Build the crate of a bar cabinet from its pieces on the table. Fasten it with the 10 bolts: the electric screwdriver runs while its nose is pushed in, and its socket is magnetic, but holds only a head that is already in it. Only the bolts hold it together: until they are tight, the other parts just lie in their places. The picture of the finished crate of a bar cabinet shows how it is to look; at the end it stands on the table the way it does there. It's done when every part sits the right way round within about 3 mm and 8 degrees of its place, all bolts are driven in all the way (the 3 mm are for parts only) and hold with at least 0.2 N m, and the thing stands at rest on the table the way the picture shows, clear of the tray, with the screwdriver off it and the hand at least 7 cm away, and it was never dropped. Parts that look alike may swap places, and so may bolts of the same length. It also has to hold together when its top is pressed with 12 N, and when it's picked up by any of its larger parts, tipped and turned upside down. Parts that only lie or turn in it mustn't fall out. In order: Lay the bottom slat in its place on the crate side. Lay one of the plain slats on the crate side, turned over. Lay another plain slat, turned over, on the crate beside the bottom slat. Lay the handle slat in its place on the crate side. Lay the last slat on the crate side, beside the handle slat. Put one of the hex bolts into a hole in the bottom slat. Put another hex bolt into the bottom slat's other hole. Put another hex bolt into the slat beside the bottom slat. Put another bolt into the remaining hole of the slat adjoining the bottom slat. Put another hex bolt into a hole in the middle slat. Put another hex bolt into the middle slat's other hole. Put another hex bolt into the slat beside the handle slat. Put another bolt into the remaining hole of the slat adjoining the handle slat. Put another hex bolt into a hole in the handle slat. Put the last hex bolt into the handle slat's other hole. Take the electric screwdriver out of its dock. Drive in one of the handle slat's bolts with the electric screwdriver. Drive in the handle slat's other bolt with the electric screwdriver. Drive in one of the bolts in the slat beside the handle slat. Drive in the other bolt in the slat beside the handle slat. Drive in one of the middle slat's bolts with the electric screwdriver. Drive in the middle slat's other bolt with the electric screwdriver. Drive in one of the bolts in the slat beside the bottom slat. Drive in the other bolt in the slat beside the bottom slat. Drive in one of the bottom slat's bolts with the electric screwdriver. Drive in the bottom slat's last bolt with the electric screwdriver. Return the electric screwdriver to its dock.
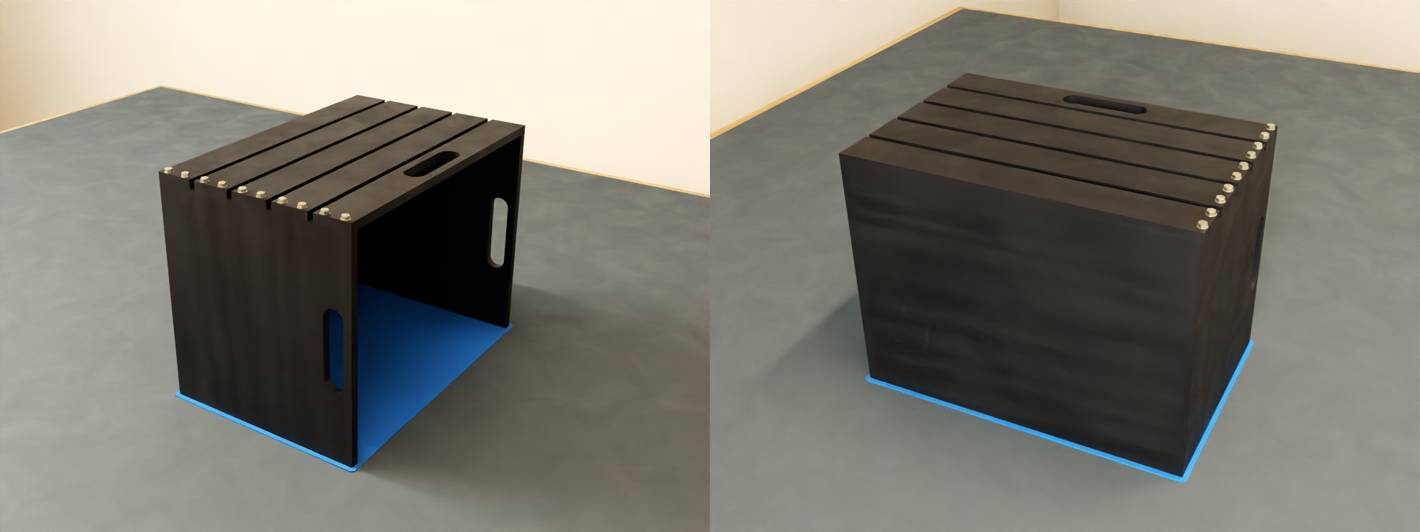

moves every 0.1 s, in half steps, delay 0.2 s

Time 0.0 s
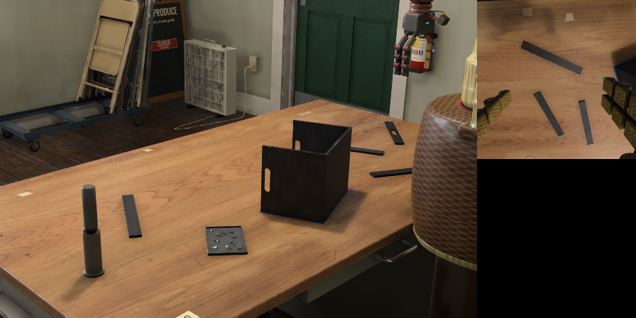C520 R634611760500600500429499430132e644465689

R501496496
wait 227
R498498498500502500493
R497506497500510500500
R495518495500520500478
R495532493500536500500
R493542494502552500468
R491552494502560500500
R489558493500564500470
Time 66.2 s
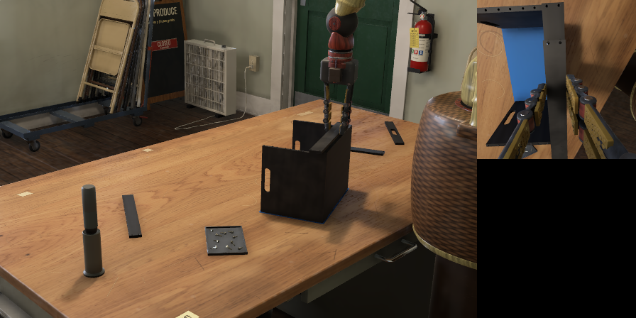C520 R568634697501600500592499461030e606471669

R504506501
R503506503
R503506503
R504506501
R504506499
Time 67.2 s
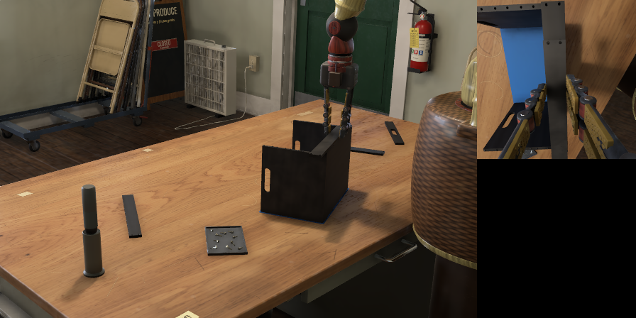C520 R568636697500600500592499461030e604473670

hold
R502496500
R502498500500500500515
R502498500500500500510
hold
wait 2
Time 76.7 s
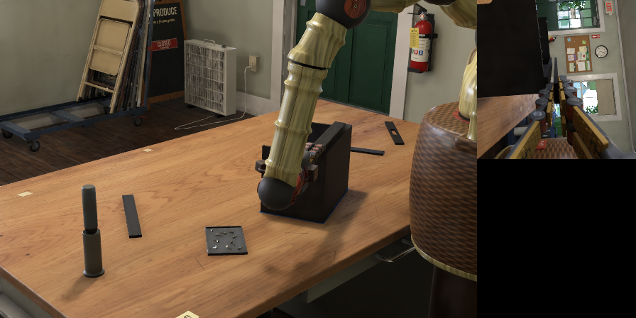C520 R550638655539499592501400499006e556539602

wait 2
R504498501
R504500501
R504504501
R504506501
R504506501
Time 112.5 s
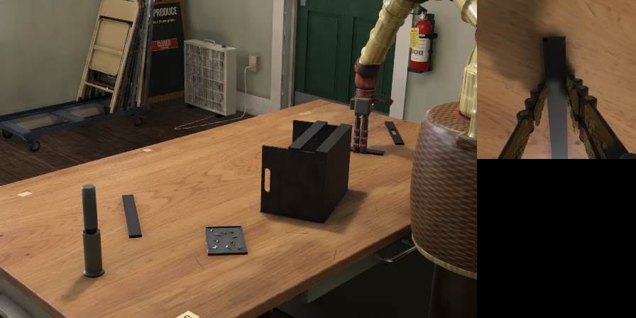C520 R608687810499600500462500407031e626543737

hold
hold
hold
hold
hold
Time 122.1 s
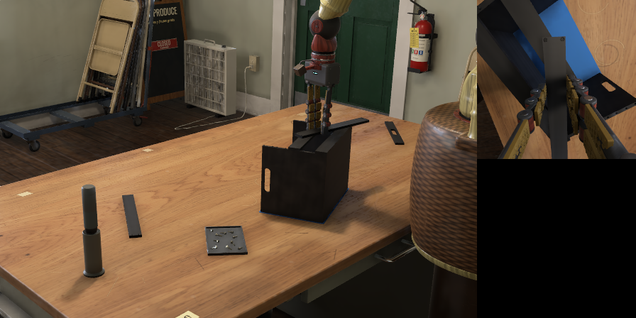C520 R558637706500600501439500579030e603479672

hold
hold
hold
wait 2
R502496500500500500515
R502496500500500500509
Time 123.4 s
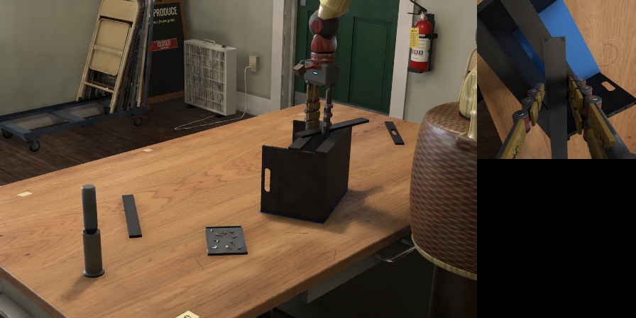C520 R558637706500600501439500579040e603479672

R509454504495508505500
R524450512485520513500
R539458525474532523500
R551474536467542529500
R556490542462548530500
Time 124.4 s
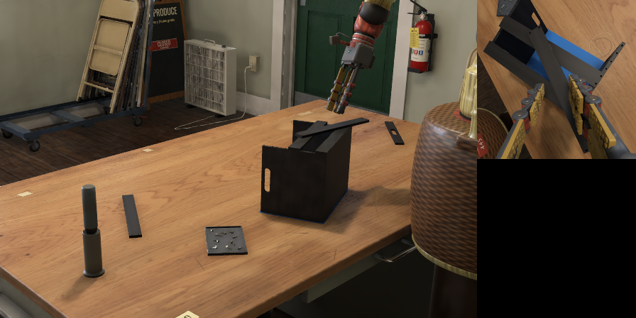C520 R574626718464588471480523595039e626477686

R556506542443534518500
R554508541439532515500
R553510539438528512500
R553512537436524512500
R554514535434520511500
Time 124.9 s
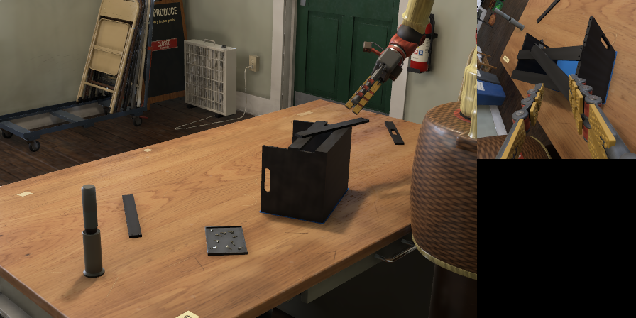C520 R588626730436558450502566575039e641495712

R554516531430514509500
R549526526433510507500
R536542521441508507500
R522552511454504506500
R508550500472502504500
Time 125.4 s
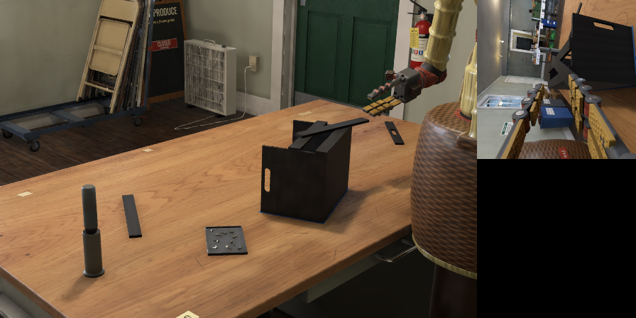C520 R602631740423517439503597523040e655526733

R501536494487500501500
hold
R499502494
hold
hold
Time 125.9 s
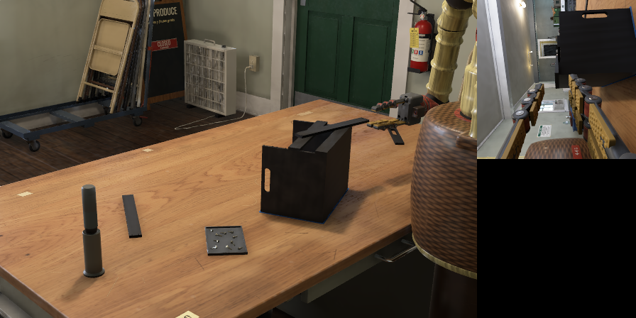C520 R606641742421500438500600500040e658547739

hold
hold
R494496492500500500496
R482496481
R470498470500500500488
R463496467
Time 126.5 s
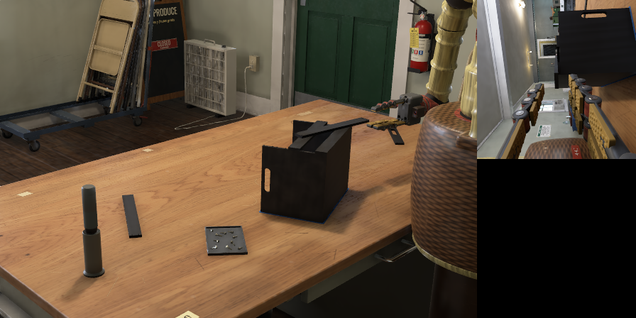C520 R605641742421500438500600500040e658546739

R460494468
R467494472
R479496477
R491496488
hold
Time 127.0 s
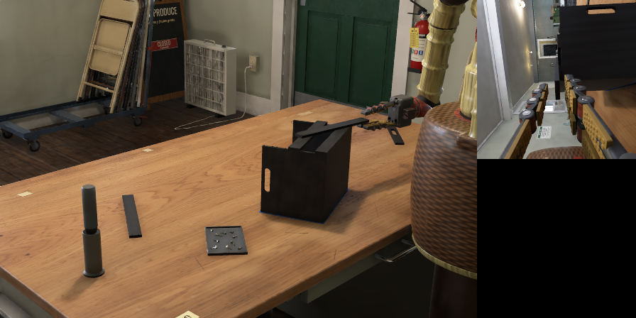C520 R596641735421500438500600500028e651544737

R500496498
hold
hold
R499498496500500500472
hold
hold
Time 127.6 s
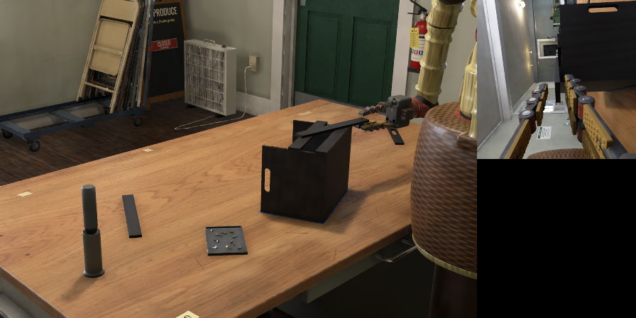C520 R595641734421500438500600500027e650543737

R500496498
hold
hold
hold
hold
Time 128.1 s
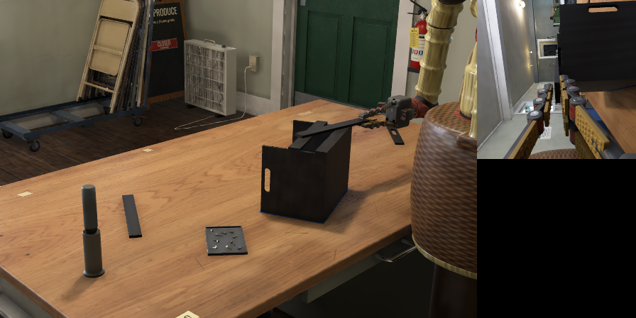C520 R595641734421500438500600500007e650543737

hold
hold
hold
hold
hold
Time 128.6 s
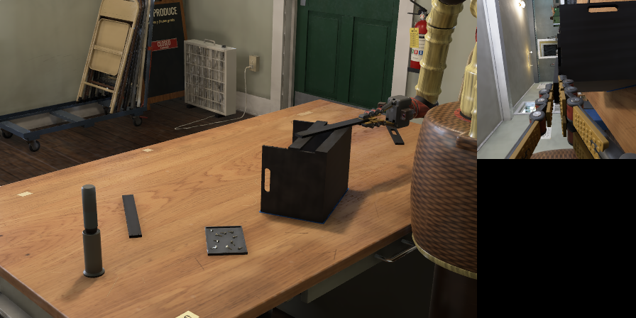C520 R595641734421500438500600500007e650543737

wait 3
R501490496502500500500
R499476496507500506500
R499468496521500517500
R498470498545500535500
R498476498566500552500
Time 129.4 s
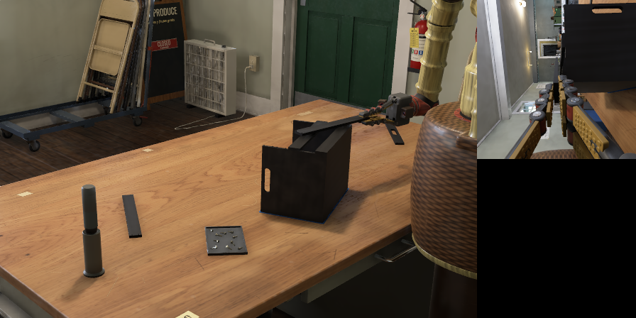C520 R594638733421500439497600504007e650541737

R500484500577500559500
R500490498580500562500
R500494498580500562500
R501496496580498562500
R501498496580498562500
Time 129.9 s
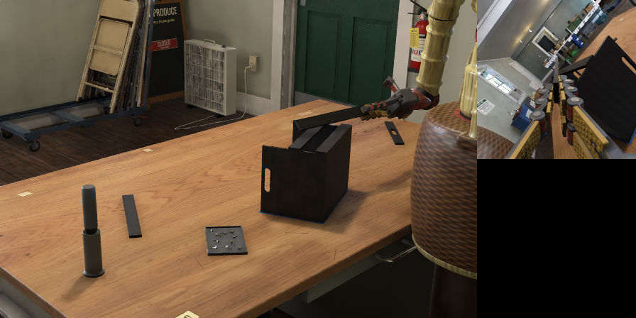C520 R594634734421500439454566560007e650538734

R498498498580500564500
R499498496580500564500
R498496498580500562500e499512487
R499496496580500562500
R499498496580500562500
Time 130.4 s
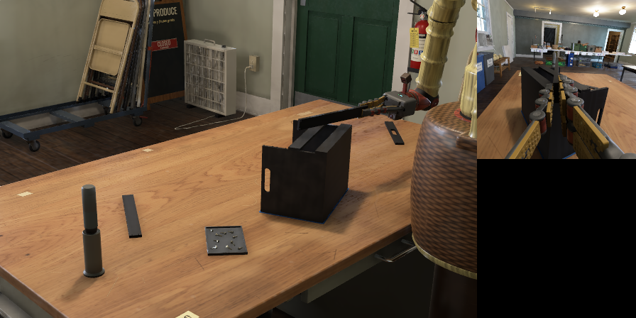C520 R594634734421500439442470576007e650539732

R500496498582500564500
R501506496580500562500
R501514496577500559500
R501516496568500553500
R501512496551500538500
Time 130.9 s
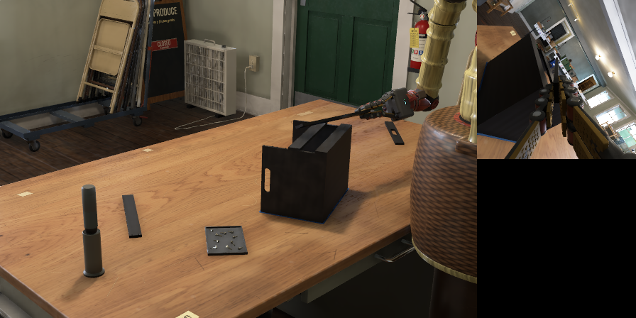C520 R594635733421500439475409533007e650541729

R498506498531502524500
R498502498516500512500
hold
R500496498500500500500
hold
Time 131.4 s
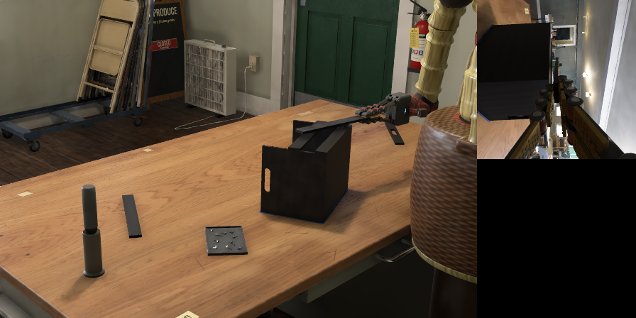C520 R594639733421499439500400500007e650545729

R501496496
R501498496
R498500498
R498504498
R498506498
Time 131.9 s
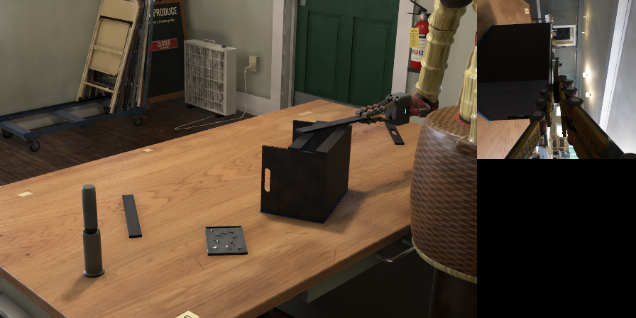C520 R594639733421499439500400501007e650545729

R500506498
R500506498
R500506498
R498506498
R500496498
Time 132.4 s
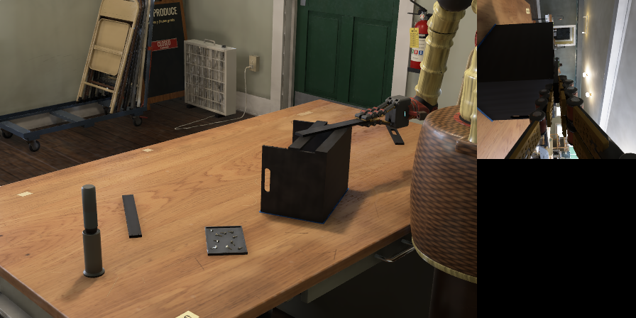C520 R594641734421499439500400501007e650547729

hold
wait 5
R499498496500500500517
hold
hold
hold
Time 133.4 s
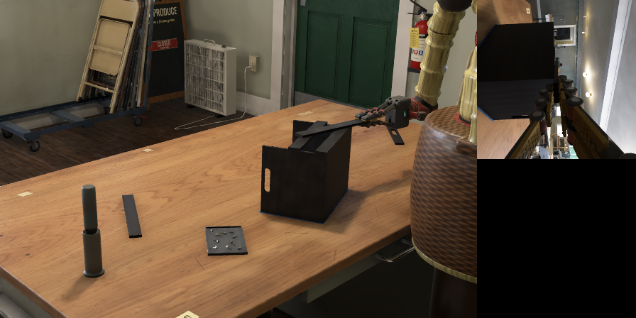C520 R594641734421499439500400501007e650547729

hold
hold
hold
R511496505
R527496516502500500506
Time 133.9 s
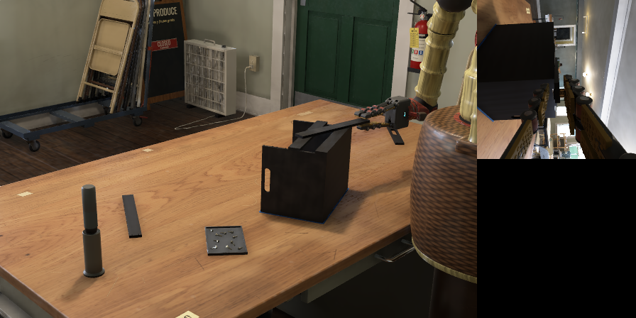C520 R594641734421499439500400501024e650547729

R547486529506500501500
R560470541510500500500
R546456533528498496500
R514450511549494493500
R488452491564490490500e477374464
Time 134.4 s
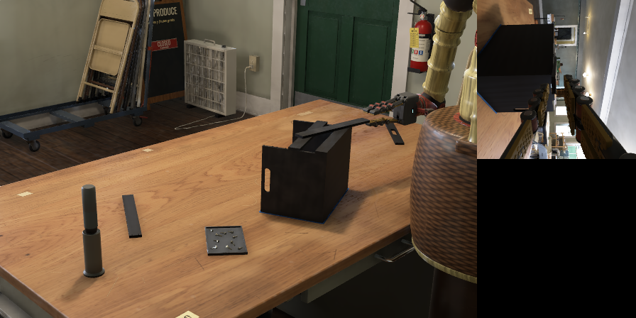C520 R603639740420501440500400497026e656546730

R477460482568486489500
R476466480568482489504
R475476474566478489500
R473472473565474486521
R473472473563470484500
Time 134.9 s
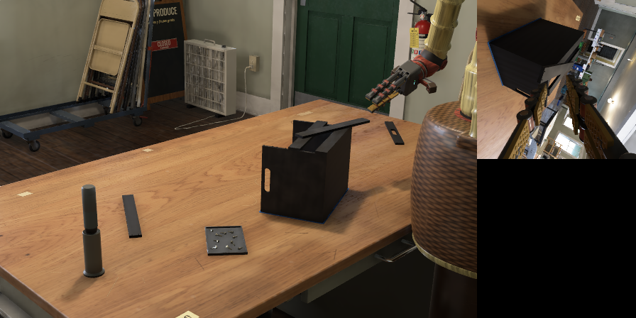C520 R601629739428540444496416446034e652515718

R471474475559466483521
R470476477557462482500
R468480478554460480500
R469484474551458477500
R467488472547456474500
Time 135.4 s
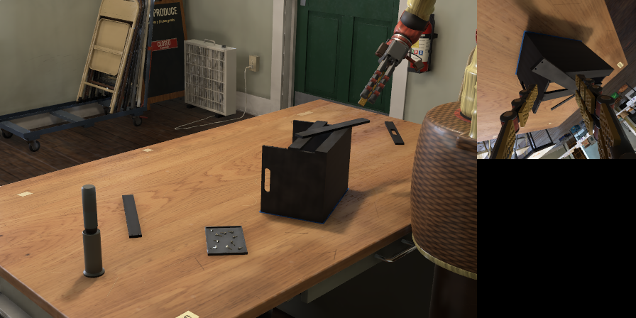C520 R594623733450577460509459409060e641491693

R466490470545456473500
R466492472541454473500
R469490472536454469500
R474490478529462472500
R481492485521472480500
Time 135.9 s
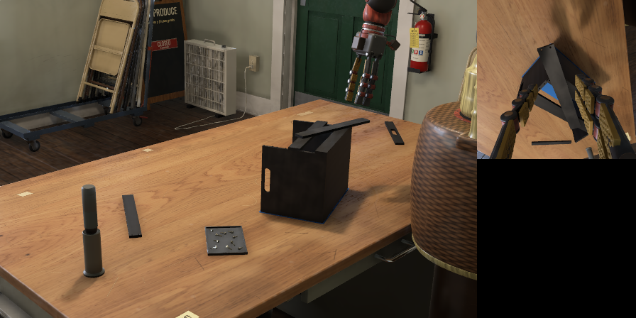C520 R585621726482597485542493410060e632479672

R492494492513482489500
hold
hold
R504498501
hold
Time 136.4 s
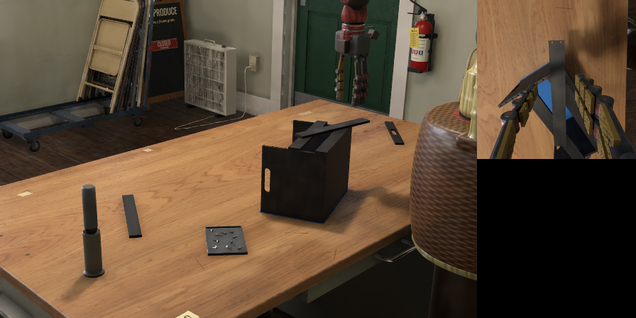C520 R580620723501600500561500421060e627477665

hold
hold
hold
hold
hold
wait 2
